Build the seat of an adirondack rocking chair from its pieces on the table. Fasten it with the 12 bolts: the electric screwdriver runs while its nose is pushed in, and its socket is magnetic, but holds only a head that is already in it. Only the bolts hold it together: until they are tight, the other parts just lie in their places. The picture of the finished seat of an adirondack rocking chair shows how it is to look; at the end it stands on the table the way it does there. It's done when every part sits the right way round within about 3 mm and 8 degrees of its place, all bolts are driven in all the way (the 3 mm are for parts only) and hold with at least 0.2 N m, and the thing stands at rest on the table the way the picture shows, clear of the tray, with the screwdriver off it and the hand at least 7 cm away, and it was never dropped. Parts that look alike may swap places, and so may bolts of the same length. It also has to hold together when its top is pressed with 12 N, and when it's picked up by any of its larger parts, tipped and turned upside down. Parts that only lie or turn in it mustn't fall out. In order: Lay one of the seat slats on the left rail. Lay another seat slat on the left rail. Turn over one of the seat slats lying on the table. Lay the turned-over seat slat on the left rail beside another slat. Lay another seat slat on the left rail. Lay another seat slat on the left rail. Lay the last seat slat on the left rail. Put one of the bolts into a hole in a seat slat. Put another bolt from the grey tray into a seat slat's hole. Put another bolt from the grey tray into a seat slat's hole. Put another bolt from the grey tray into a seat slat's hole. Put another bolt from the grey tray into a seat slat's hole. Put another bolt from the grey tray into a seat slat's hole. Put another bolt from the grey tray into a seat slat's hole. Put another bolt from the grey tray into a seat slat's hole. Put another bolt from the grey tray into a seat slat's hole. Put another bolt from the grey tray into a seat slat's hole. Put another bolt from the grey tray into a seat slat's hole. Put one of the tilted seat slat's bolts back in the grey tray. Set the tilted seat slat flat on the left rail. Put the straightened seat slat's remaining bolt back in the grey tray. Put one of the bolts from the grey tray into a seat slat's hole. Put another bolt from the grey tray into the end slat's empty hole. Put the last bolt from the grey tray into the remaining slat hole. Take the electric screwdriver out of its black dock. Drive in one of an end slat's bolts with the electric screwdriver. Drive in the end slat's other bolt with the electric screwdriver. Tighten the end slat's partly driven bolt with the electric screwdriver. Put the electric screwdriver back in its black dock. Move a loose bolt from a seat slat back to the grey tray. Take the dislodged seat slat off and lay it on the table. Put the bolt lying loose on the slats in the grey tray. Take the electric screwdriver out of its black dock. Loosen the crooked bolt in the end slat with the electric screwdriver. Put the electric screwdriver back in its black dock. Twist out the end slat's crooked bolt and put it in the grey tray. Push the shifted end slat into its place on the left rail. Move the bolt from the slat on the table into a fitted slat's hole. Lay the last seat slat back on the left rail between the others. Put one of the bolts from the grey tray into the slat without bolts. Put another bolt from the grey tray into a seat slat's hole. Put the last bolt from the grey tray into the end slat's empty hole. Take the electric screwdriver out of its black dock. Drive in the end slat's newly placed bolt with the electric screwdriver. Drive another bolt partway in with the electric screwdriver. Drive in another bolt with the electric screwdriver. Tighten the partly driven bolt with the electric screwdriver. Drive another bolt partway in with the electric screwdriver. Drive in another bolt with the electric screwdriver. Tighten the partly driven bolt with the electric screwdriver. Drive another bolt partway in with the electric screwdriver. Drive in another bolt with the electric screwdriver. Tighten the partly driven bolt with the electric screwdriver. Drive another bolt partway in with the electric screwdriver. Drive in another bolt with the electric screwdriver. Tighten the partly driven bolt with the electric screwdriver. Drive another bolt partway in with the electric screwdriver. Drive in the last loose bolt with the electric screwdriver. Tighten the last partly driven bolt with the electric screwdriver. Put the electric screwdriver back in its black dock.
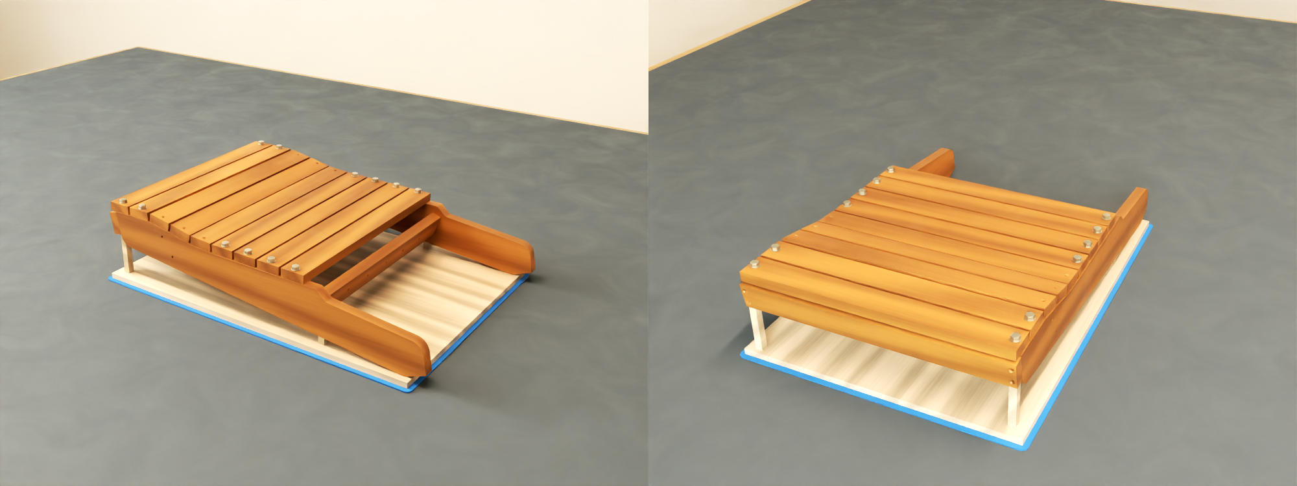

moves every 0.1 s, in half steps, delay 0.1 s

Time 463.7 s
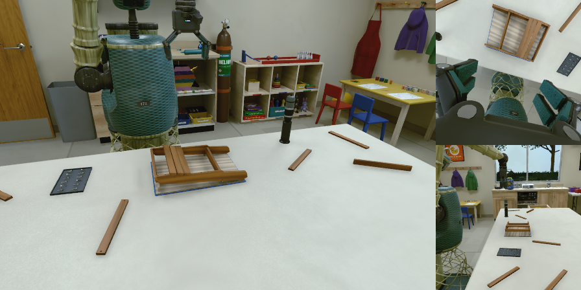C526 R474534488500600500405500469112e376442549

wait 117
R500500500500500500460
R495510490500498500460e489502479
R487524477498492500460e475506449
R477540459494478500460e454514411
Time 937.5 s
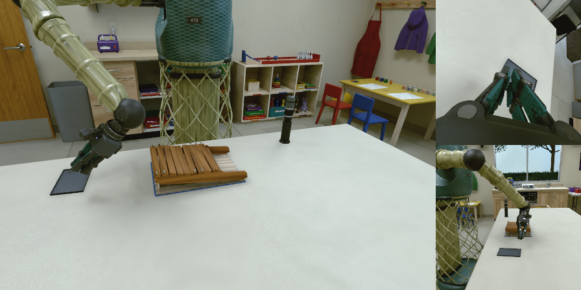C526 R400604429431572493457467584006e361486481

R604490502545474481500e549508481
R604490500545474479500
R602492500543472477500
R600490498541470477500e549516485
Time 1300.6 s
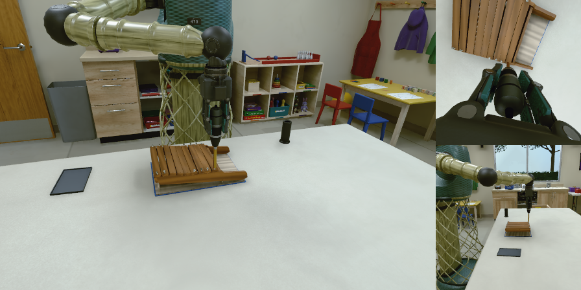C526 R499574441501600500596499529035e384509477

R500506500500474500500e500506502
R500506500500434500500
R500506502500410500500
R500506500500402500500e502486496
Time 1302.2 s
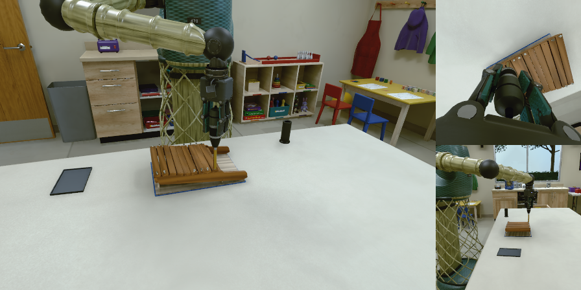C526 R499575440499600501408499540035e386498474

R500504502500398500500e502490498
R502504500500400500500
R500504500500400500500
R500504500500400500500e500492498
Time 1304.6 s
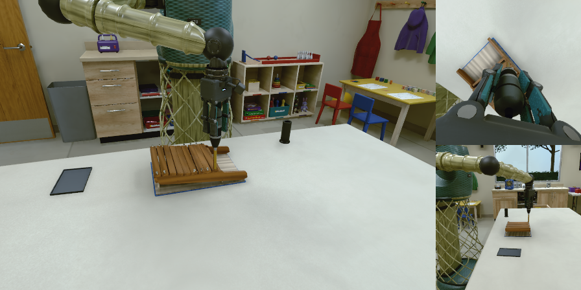C526 R499575440500600500434499425035e386493473

hold
R500502500
R500500500
hold
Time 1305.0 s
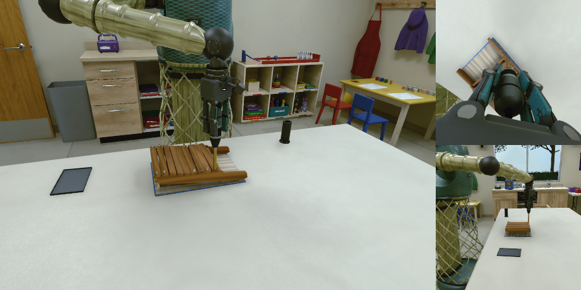C526 R499575440500600500434499425035e386493473

R500500500
R500500500498514500500
R500500500498536500500
R500500500500562500500e500510502
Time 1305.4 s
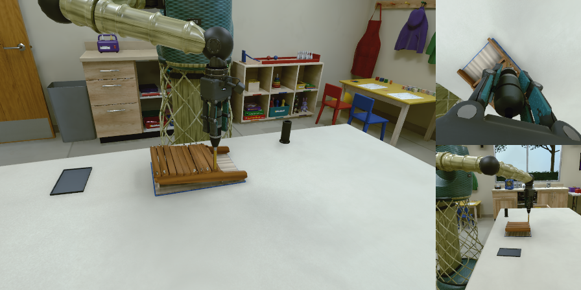C526 R499575440500600499431499427035e386493473

R500500500500586500500
R502500502498600502500e502514502
R502500502500604502500
R500500500500602500500
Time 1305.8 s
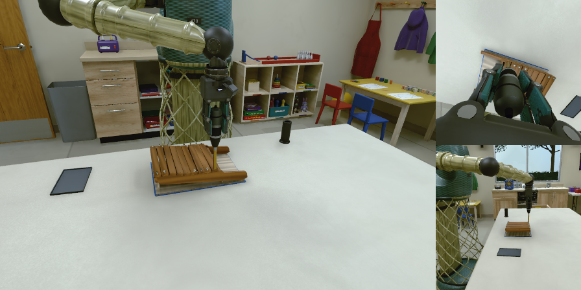C526 R499575441499600500402499478035e386495474

R500500500500602500500e498516502
R500500500500604500500
R500500500500604500500
R500500500500604500500e498516504
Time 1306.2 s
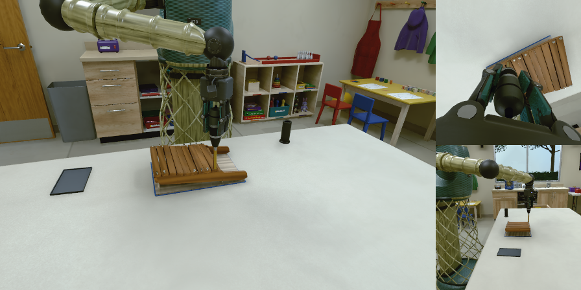C526 R499575440499600500415499553035e385498474

R500500502500604502500
R500500502500604500500e498520504
R500500502500604500500
R500500502500602500500
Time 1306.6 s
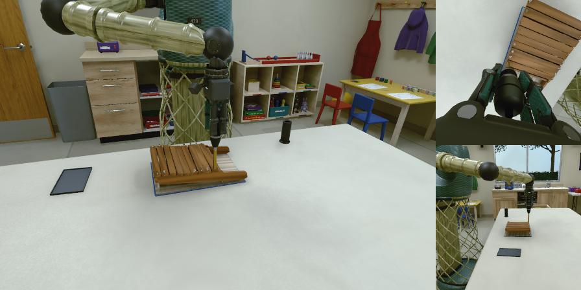C526 R499575440500600501477499597035e385502475

R500500500502604500500e498520504
R500500500502604500500
R500500500500604500500e498522506
R500500502500604500500
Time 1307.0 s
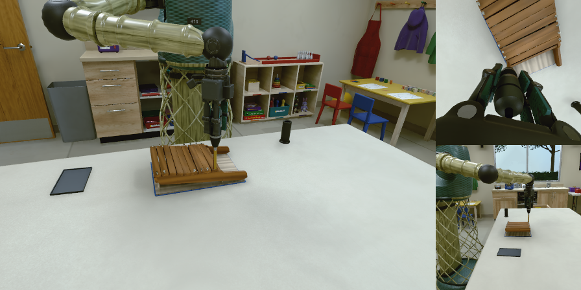C526 R499575441500600501543499590035e384505476

R500500502500604500500
R500500500500604500500e498524504
R502500500502604500500
R502500500500602500500
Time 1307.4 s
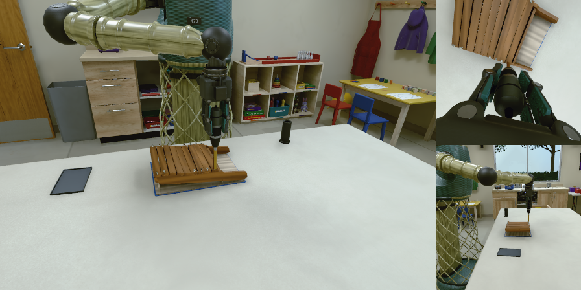C526 R499575441501600500597499525035e384509477

R502500502500604500500e500524508
R500500502500604500500
R500500500500602498500
R500500500500602498500e500528508
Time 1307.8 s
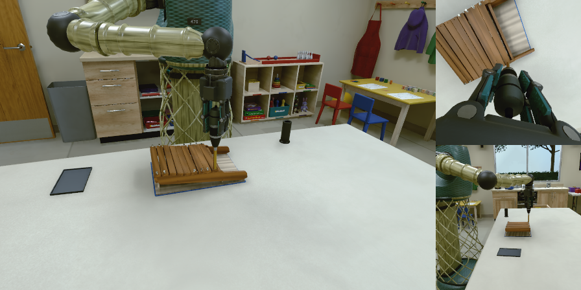C526 R499575441500600499586499449035e384514478

R502500500500594500500
R502500502500576500500
R500500500500550500500
R500500502498522500500
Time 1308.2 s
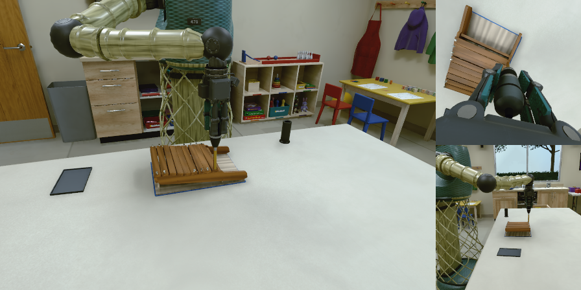C526 R499575440500600500541500409035e385519479

R500500500
R500500500500500500500
hold
hold
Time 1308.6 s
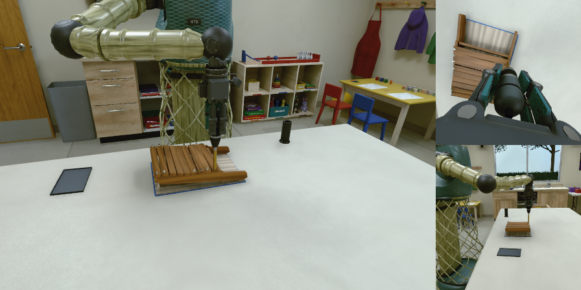C526 R499575441500600499526499403035e385519479

hold
hold
hold
hold
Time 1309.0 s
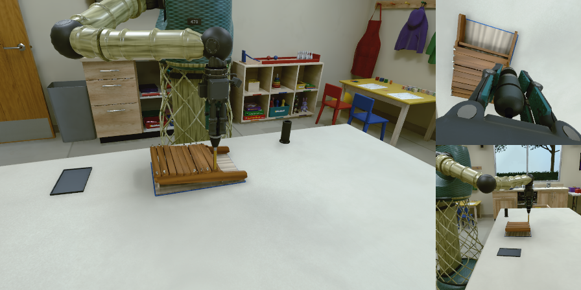C526 R499575441500600499526499403035e385519479

hold
hold
hold
hold
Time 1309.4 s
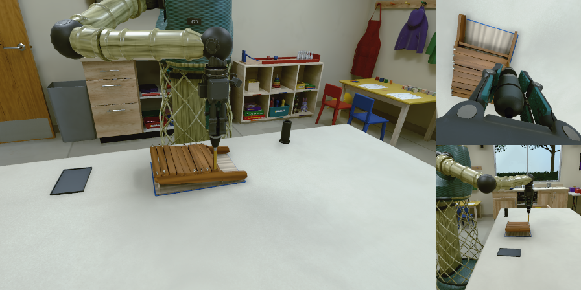C526 R499575441500600499526499403035e385519479

hold
hold
R502498500500498500500
R502494500500496500500
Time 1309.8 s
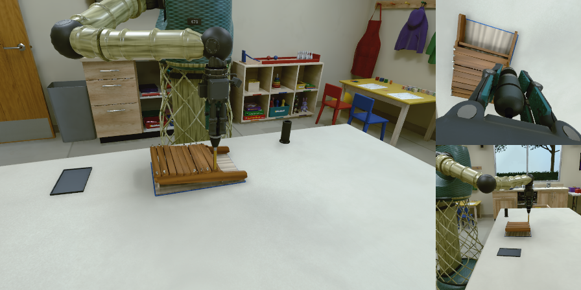C526 R499575441500600499526499403035e385519479

R500490500500496500500
R500486500
R500486502
Re500506502
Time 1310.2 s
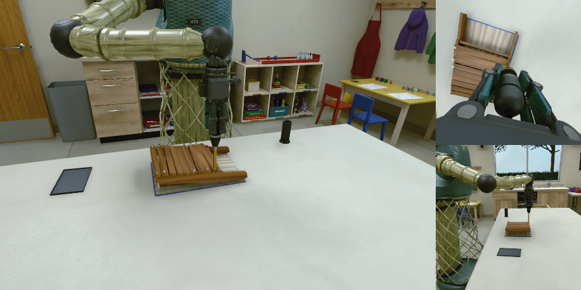C526 R499574440500600499528499404035e385518479

hold
hold
hold
R500496500500498500500
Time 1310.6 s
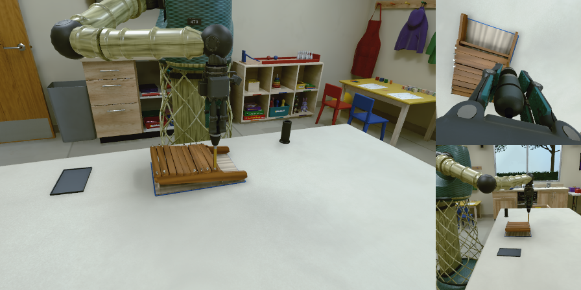C526 R499573441500600499528499404035e385519479

R500498500500482500500
R500498500500460500500
R502498500500432500500
R502496500500410500500e498480494
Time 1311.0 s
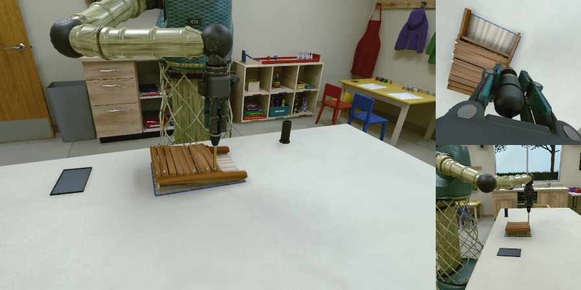C526 R499573440500600499542499409035e384518479

R500496500500400500500
R500498502500398498500
R500496500500400498500e496478496
R500496500500400500500
